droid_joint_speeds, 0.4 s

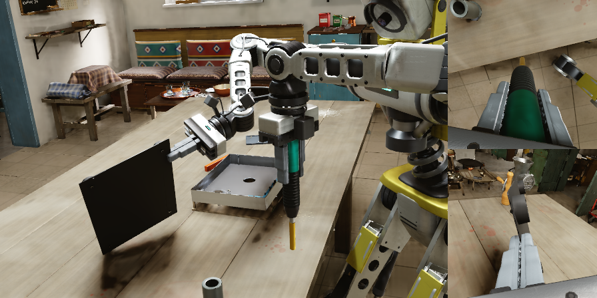R joints 105 51 -125 121 -4 -53 -95, 562 -168 248, 95 20 -23, 28 -86 42, 1. L joints 119 37 -104 106 -67 88 -4, 410 134 282, 0 0 -100, -93 -36 0, 31. Torso joints 382. Base. Camera 794 886 647, -31 -89 -34, -93 35 -7

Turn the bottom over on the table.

[-0.21, -0.38, -0.04, 0.12, -0.11, -0.45, -0.52, 1.00, 0.00, 0.00, 0.00, -0.01, 0.01, 0.01, 0.00, 1.00, -0.003, 0.000, 0.000, 0.000]
